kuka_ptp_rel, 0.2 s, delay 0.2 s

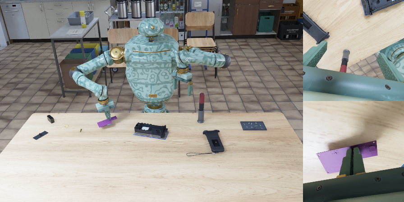R joints 53 69 -63 125 -136 97 -4, 368 -288 55, -6 11 -99, -45 88 13, 3. L joints 107 47 -78 114 -126 130 -25, 441 199 291, 0 0 -100, -73 -68 0, 110. Torso joints 273. Base. Camera 1987 142 1078, -87 -7 -48, -6 100 -4

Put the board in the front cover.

R: PTP_REL {A1 4.62, A2 -8.29, A3 -1.54, A4 -0.62, A5 -4.43, A6 7.97, A7 8.28}
R: GRIP(0.0)
